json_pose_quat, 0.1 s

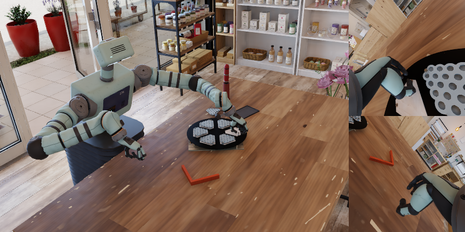R 504 -260 147, 0 0 -100, 98 18 0, 18, tips 14 18 91, 14 60 92, 5 36 62. L 693 291 38, -3 1 -100, -95 -30 3, 8, tips 14 -25 90, 15 -54 91, 6 -36 63. Base. Camera 1402 -1101 1007, -55 68 -48, 80 59 -7
{"right": {"position": [0.504, -0.260, 0.147], "rotation": [0.000, -0.642, -0.767, -0.001], "gripper": 0.018, "thumb": [0.014, 0.018, 0.091], "index": [0.014, 0.060, 0.092], "middle": [0.005, 0.036, 0.062]}, "left": {"position": [0.693, 0.291, 0.038], "rotation": [0.007, 0.807, -0.591, -0.015], "gripper": 0.008, "thumb": [0.014, -0.025, 0.090], "index": [0.015, -0.054, 0.091], "middle": [0.006, -0.036, 0.063]}, "base": [0.000, 0.000, 0.000]}

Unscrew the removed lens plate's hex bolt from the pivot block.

{"right": {"thumb": [0.013, 0.018, 0.091], "middle": [0.005, 0.036, 0.063]}, "left": {"position": [0.694, 0.291, 0.038], "rotation": [0.006, 0.692, -0.722, -0.011], "middle": [0.005, -0.036, 0.063]}}
